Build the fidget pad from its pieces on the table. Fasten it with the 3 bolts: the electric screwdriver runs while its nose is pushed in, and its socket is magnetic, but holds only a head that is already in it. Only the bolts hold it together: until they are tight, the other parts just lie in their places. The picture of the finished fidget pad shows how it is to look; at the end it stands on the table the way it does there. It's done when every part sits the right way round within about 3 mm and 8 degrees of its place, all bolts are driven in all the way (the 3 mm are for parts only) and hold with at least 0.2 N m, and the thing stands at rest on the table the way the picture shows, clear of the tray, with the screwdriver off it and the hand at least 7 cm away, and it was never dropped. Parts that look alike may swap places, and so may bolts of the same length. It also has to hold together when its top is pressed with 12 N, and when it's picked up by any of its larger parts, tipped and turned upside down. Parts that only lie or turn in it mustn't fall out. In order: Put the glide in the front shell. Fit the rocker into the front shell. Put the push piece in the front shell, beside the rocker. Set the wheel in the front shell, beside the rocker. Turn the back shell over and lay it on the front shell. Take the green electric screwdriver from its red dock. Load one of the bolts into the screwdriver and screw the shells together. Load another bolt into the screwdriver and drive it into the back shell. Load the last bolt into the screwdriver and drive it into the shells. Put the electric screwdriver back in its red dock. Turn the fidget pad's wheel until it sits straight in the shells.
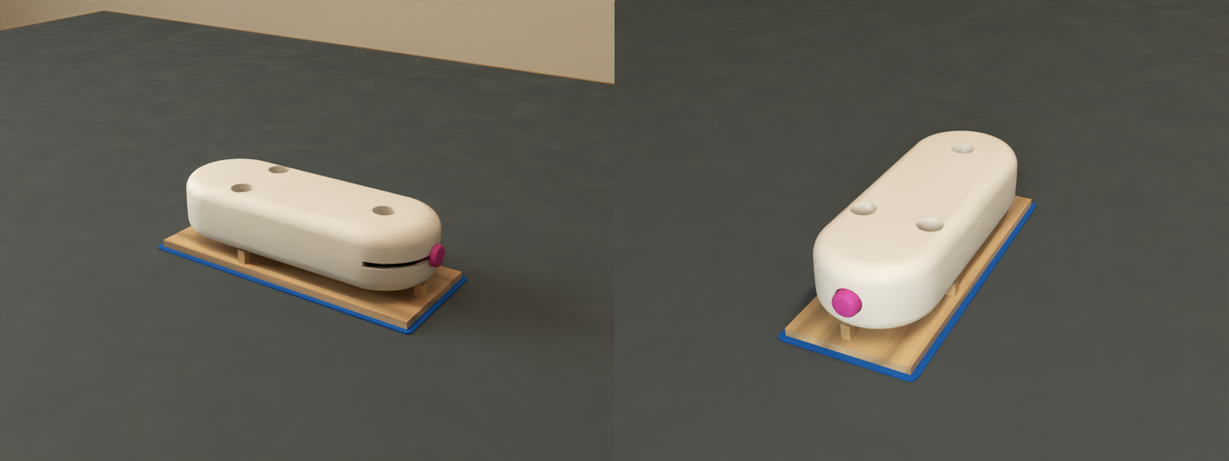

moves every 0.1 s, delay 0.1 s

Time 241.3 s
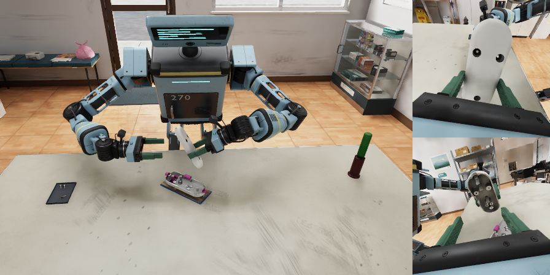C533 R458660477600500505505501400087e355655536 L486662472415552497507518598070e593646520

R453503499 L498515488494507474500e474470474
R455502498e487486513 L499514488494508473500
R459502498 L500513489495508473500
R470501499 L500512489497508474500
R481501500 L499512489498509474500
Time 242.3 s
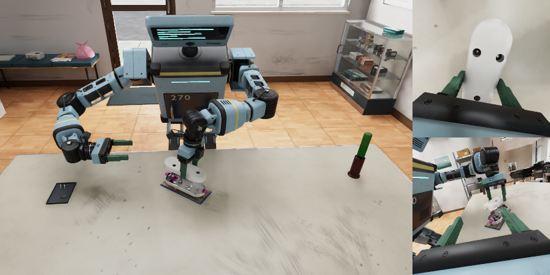C533 R428661477600500506506501400087e347647545 L485676460491600500550504586070e556622500

L500514498
L500511500
L500507500500500500500
L500504500
hold
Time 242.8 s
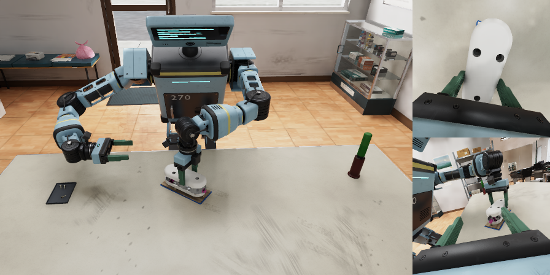C533 R428661477600500506506501400087e347647545 L485683459500600500553500585070e550624500

hold
hold
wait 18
L500501500500501500500
L501502501e501497500
L501504501500501500500
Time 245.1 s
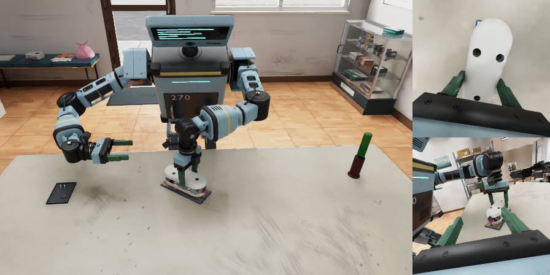C533 R428661477600500506506501400087e347647545 L485683459500600500554500584070e550624500

L501504500500501500500
L500506500
L500505500
L499505501
L499503501
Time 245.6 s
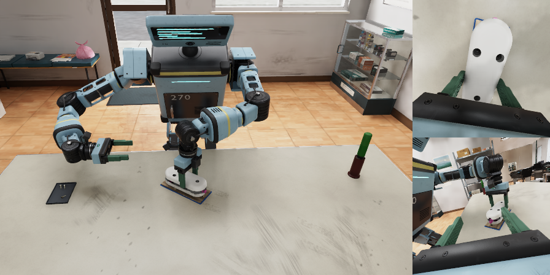C533 R428661477600500506506501400087e347647545 L485686460500600500554500584070e551625500

L500502501
L500502501
hold
L500500500
hold
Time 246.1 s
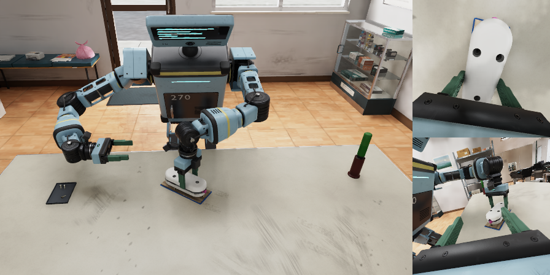C533 R428661477600500506506501400087e347647545 L485687460500600500554500584070e551626500

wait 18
L500500500
L500501499
hold
L500501500
L500501500
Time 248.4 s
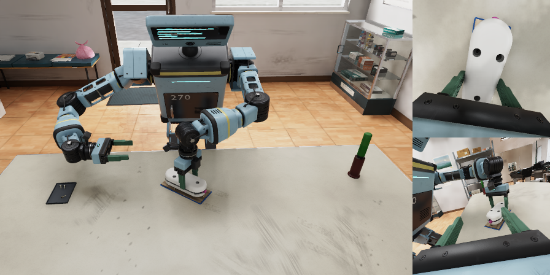C533 R428661477600500506506501400087e347647545 L485688460500600500554500584070e550626500

L500502500
hold
L500501500
hold
L501501500
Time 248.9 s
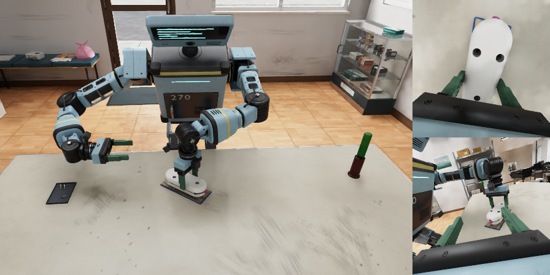C533 R428661477600500506506501400087e347647545 L485688460500600500554500584070e550626500

L500502500
L498502501
hold
L499502501
L500501500
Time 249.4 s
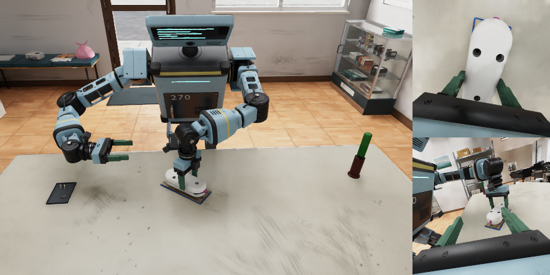C533 R428661477600500506506501400087e347647545 L485689460500600500554500584070e550626500

L502501499
L502501499
hold
L500502500
hold
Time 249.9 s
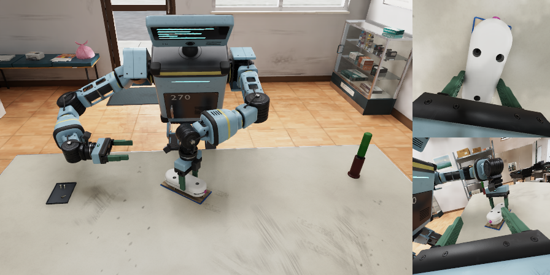C533 R428661477600500506506501400087e347647545 L485689460499600501554500584070e550627500

L499501501
hold
hold
L500502500
hold
L501502499
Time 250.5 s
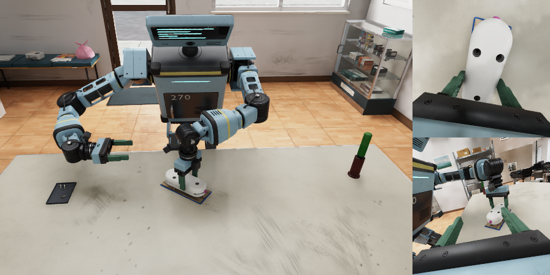C533 R428661477600500506506501400087e347647545 L485689460499600501554500584070e550627500

hold
hold
L501502499
hold
hold
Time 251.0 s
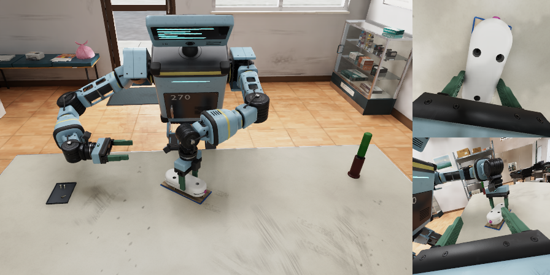C533 R428661477600500506506501400087e347647545 L485689460499600501554500584070e550627500

hold
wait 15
L501502499500500500514
L501502499500500500507
hold
L500501500499500499496
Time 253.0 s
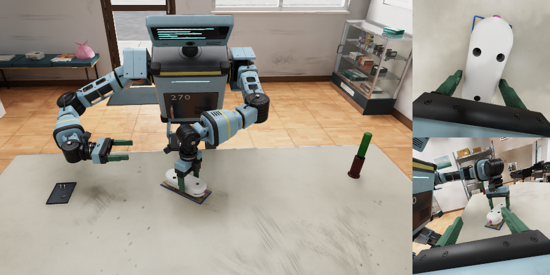C533 R428661477600500506506501400087e347647545 L485690459499600501554500584083e550627500

R500500500 L500502500
L499503500500500500500
L500504500
L500503500
hold
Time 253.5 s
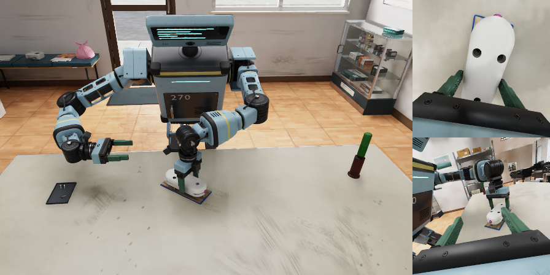C533 R428661477600500506506501400087e347647545 L485691460500600501554500584079e550628500

L500500500500500500503
L500500500500500500496
hold
hold
L500500500500500500496
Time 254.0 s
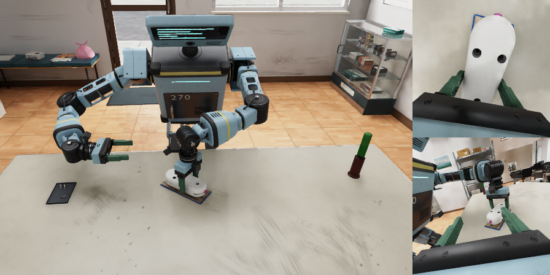C533 R428661477600500506506501400087e347647545 L485691460500600501554500584075e550628500

hold
L500500500500500500496
hold
hold
hold
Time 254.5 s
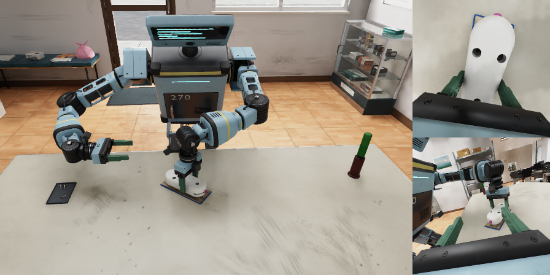C533 R428661477600500506506501400087e347647545 L485691459500600500554500584070e550628500

hold
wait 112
L500500500500500500516
hold
hold
hold
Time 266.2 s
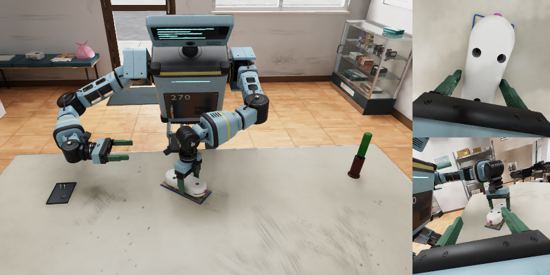C533 R428661477600500506506501400087e347647545 L485691459500600500554500584086e550628500

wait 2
R498501499502500501500 L500499500
R496502497505500504500 L500498500
R491505494510501508460 L500494501
R486508492515502512460 L501487501
R481510491518503515460 L501480500
R479512489521504518460 L501475500
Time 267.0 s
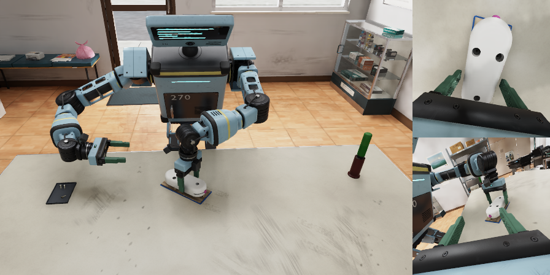C533 R425663475599510505504516401071e346644544 L485688460500600500554500584086e551627500

R479512488521505518471 L506474502500497500500e508483499
R478512488521507518500 L515476503500493500500
R478512489521508518500 L527480505500488500496
R478512489520510518500 L538485506500484500500
R478513489519511519500 L545489507501481500496
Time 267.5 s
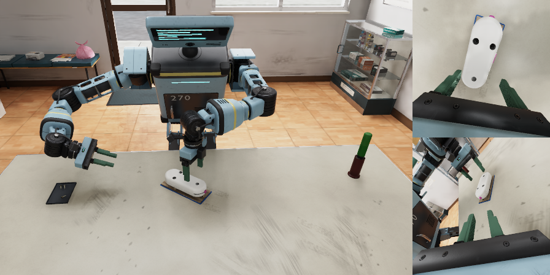C533 R413670469592539505483550415028e346639541 L492676461500600500546500589082e558619500

R478512490518512518500 L548490507501480500500e543493513
R478511490518513518500 L548490506500480500496
R478511489517514518500 L548491506500480500500
R477511489516516518500 L549492506501480500496
R477510489515517518500 L548491505501480500500
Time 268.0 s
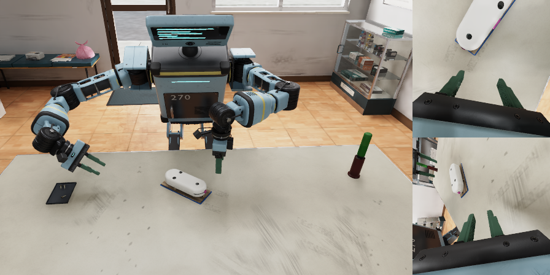C533 R401676463575566504447564444028e347634537 L517670464499600499510501599074e581617508

R476511489514518518500 L547490506501480499496e534493522
R475511488512518517500 L545490508500480499500
R475511488511519517500 L545489509500480500496
R476511488510520518500e505492489 L546488508500480500500
R476511487509521518500 L548489507501479500496
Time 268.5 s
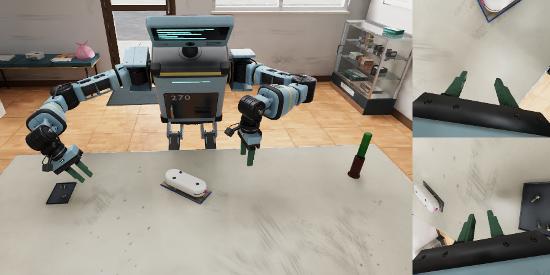C533 R387682457551586502416551483028e349632533 L542665468499600499473500596062e600615520

R475509487508521517500 L548490507501479500500
R475509488507522517500 L547490506500480500496e522495526
R475509488505522518500 L548489506500480499500
R475508488503522517500 L549489507500480499496
R477506489502521516500 L549489508500480500500
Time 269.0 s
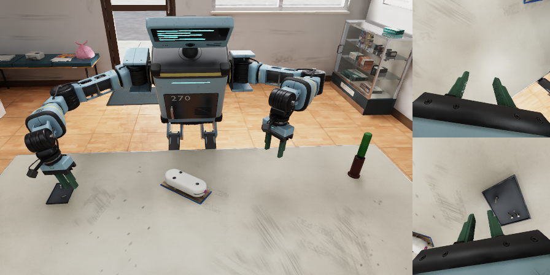C533 R374688451522598501405521525028e352630527 L568659471500600500439500579054e613613534

R480506492501518513500 L548491509501480500500
R487504495501512509500 L546492508500480500500e512497523
R492503498500507506500 L547491507500480499500
R497502499500503503500 L548490505500480499500
L549491506500480500500
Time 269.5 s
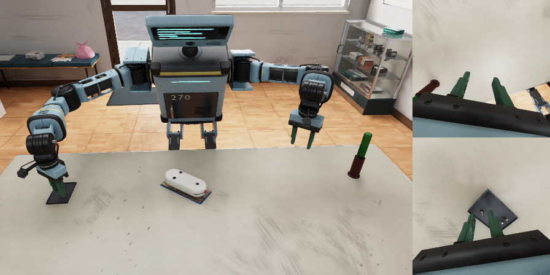C533 R365690447501600500414501551028e355628523 L594654475500600499414500551050e620612547

L548490507500480500500
L548490508500479500500
L546490507500480499500
L547490507500480499500
L547491506500480500500e501494503
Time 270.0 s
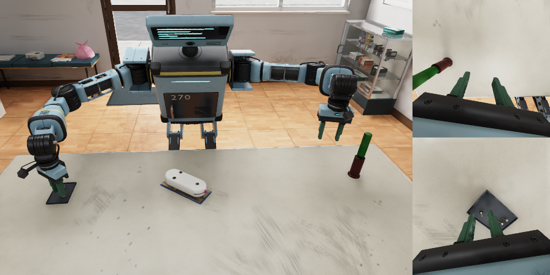C533 R365690447500600500414500552028e355629523 L620648479500600499401500515050e623612554

L549491507500479500500
L548490507500480499500
L548490507500480499500
L547488507500481499500
L539491506500485499500
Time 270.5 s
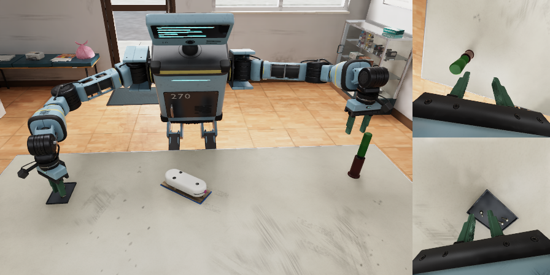C533 R365690447500600500414500552028e355628523 L646643483500600499403499477050e623610553

L527494504500489499500
L515497502500494499500
hold
hold
hold
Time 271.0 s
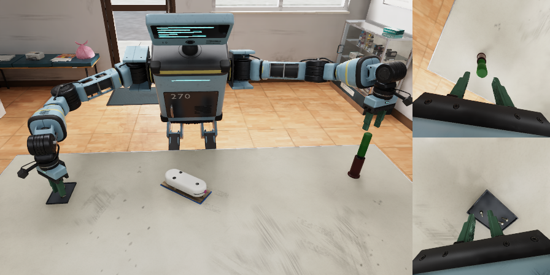C533 R365690447500600500414500552028e355628523 L659640485500600499408500460050e621607549

hold
hold
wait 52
R500500500500500500487
R501501500 L500503500
R501503501 L500509500
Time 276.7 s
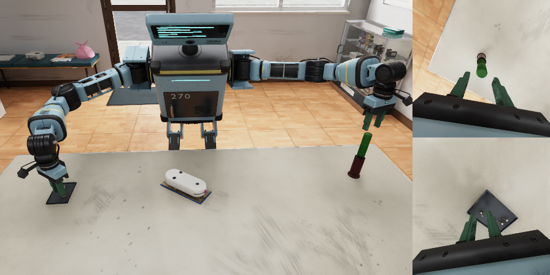C533 R365690447500600500414500552016e355628523 L659640485500600499408500460050e621607549

R501506501500499500500 L500516500
R500508502 L500522499
R500509501 L499527499
R500509501 L499529500
R501506500 L500528500
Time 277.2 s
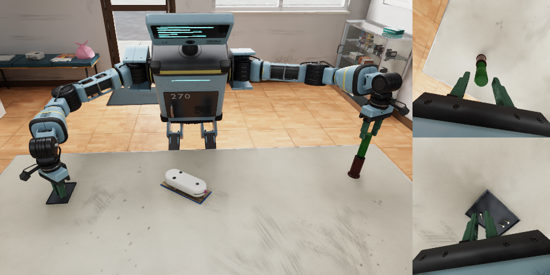C533 R365694447500600500414500551015e355629523 L658651485500600500408500460050e622611551

R501503500 L501526499
R500502500 L500521499
L500515500
L500509501
L500505500
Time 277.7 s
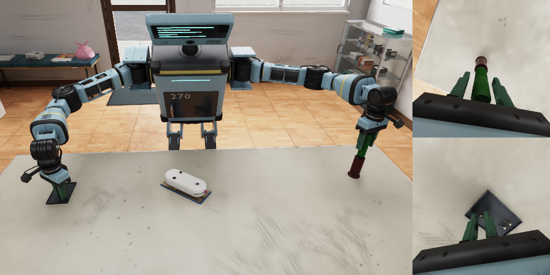C533 R365695447500600500414500551015e355630523 L658662484500600500408500460050e623616553

L500502500
hold
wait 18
R500501500
R501503499
R501505500
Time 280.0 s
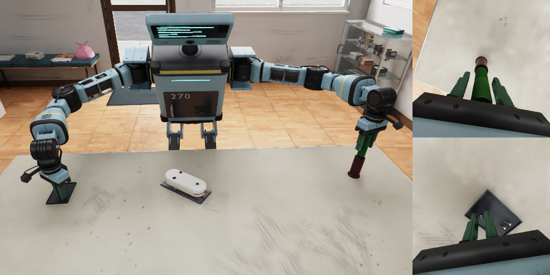C533 R365696447500600500414500551015e355630523 L658663485500600499408500460050e623616553

R500504500
R499503500
R499503500
hold
R500500500
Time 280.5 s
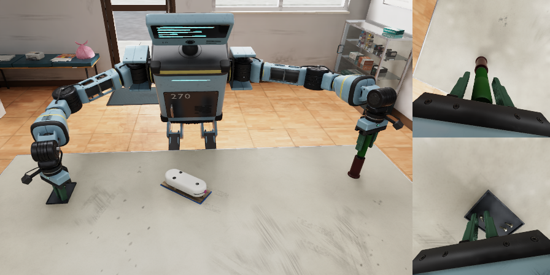C533 R365697447500600500414500551015e356630523 L659663485500600499408500460050e623616553

hold
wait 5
L500500500500500500460
L500500500500500500460
L500500500500500500460
L500500500500500500468
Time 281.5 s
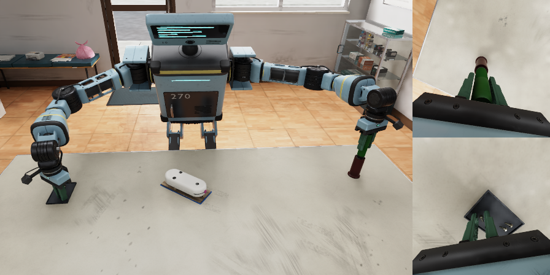C533 R365697447500600500414500551015e356630523 L658663484500600499408500460030e623616553

hold
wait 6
R500500500499499500496
hold
R500500500500500500497
hold
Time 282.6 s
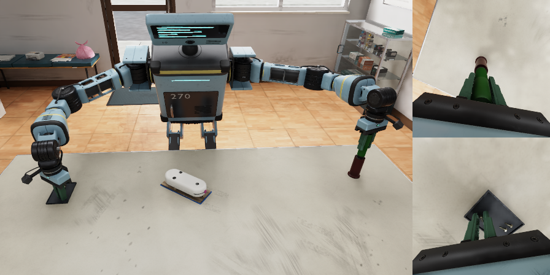C533 R365697447500600499413500550009e355630524 L658663484500600499408500460030e623616553

hold
hold
R500500500500500500497
R500500500500500500506
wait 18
R500499500
R498498500
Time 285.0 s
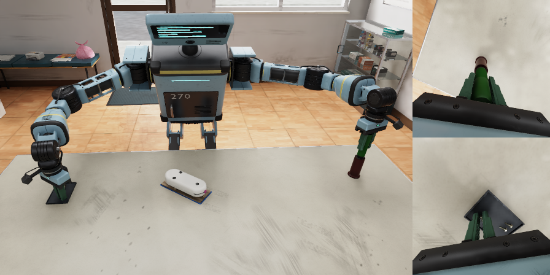C533 R365697447500600500414500550009e356630523 L658663484500600499408500460030e623616553

R496498500
R494500500
R495501499
R497501499500500500514
R500501500500500500505
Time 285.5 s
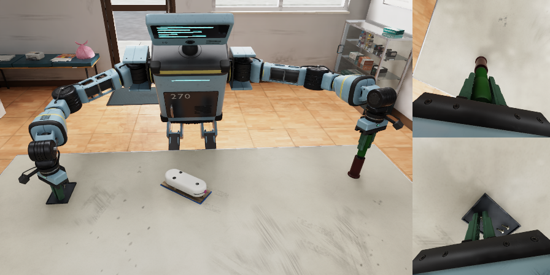C533 R363697447500600500414500550009e355630524 L658663484500600499408500460030e623616553

R500501500
R500500500500500500496
hold
hold
R500500500500500500496
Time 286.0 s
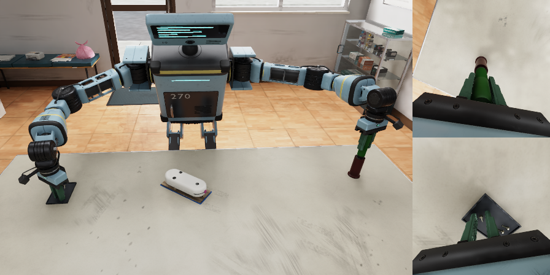C533 R363697447500600500414500550019e355630523 L658663484500600499408500460030e623616553

hold
R500500500500500500497
hold
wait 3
R500498500
R501496501
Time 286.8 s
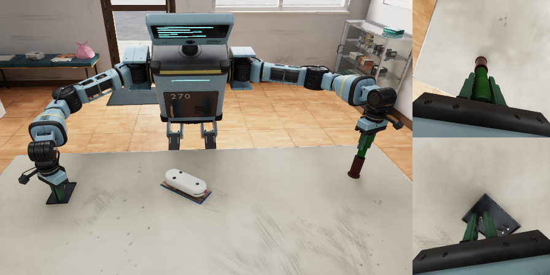C533 R363697447500600500414500550014e355630523 L658663484500600499408500460030e623616553

R503495504
R504496507
R504497508
R504498507
R502499505
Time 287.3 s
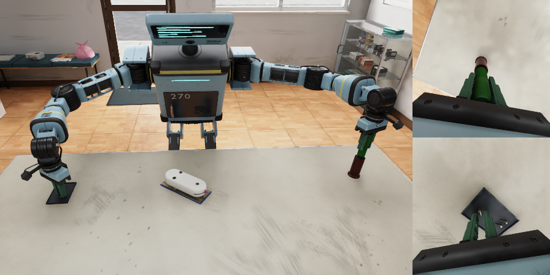C533 R364695450500600500414500550014e354629526 L658663484500600499408500460030e623616553

hold
hold
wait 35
R500500500500501500500
R500502499500502500500
R500503499
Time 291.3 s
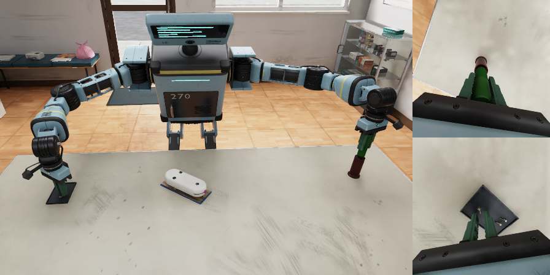C533 R365695451500600500414500551014e353629527 L658663484500600499408500460030e623616553

R501504499
R501503500
R501503500
R500503500
R499503500
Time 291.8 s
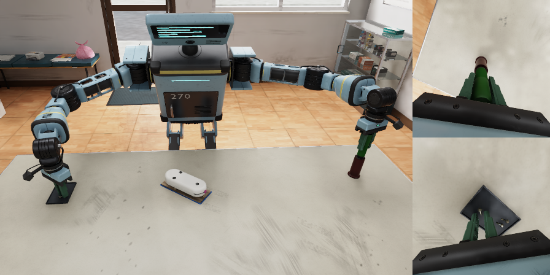C533 R365697450500600500415500552014e353630526 L658663484500600499408500460030e623616553

R499502500
hold
hold
R500500500 L500500500
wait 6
R500500500500500500486
hold
hold
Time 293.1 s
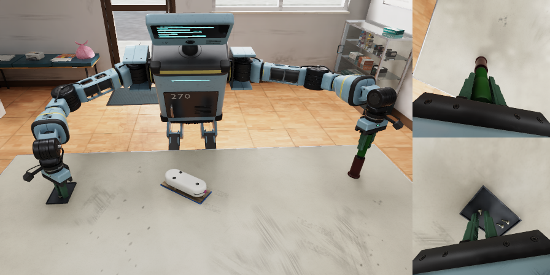C533 R365697450500600500415500552013e353630526 L658663484500600499408500460030e623616553

hold
hold
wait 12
R500497500 L500497500
R501492500 L499492500
R503488500500499499500 L499483500
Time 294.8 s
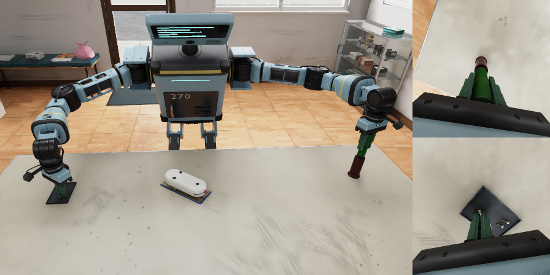C533 R365697450500600500415500552003e353630526 L658663484500600500408500460030e623616553

R506486501500497497500 L500475500
R511488501500493495500 L502471501
R516492501499490493500 L502470500
R520495502499487491500 L501470500
R522496503499486490500 L498471500
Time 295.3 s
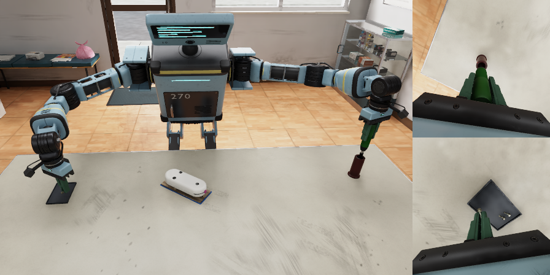C533 R370691450507600500410507544003e353628527 L659651485500600499408500460030e622612551

R523497503499486489500 L498472499
R523496503498487489500 L497472498
R523497503498487490500 L489476496
R522497503497487490500 L480481496
R522496503497487490500 L469487495e503498508
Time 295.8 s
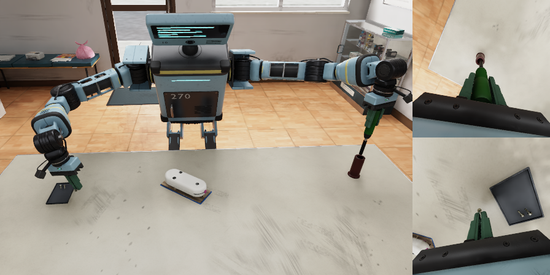C533 R382689452526597501405525519003e352630527 L657636484500600499408500460030e620607547

R522496503496487490500 L459493494
R523497503496487489500 L453497494
R523497503495487489500 L450499494
R524496503495488489500 L449501495
R524496504494488490500 L450501496
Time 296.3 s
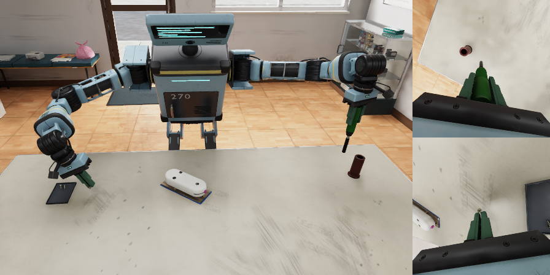C533 R394687453544590502410544494003e353632528 L635633481501600499408501460030e622608551

R523495503494488490500 L449501496e499500498
R522494503494489489500 L449501495
R522494503493489489500 L449500494
R522496504492489489500 L450499495
R522495503492489489500 L450497495e493492487
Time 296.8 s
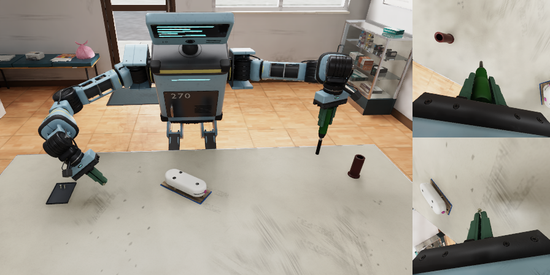C533 R408684455561579503426558467003e353636528 L605633478501600499408500460030e620609547

R521495503492490490500 L452497494
R521495503491490490500 L451496493e489487483
R522497504491490489500e500512500 L449499493e487486481
R522493502490491489500 L450495493
R523495504491491489500 L452497494
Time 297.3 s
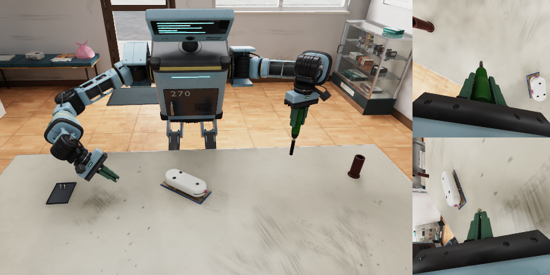C533 R419681456573568504444563446003e355637528 L581632475501600499408500460030e615603540

R523491502489492489500 L453494493e482491478
R523495504490492489500 L454498495e481485481
R522494504489492489500 L451497495e478482481
R521495503489493489500 L450496495
R521494502489493489500 L451495494
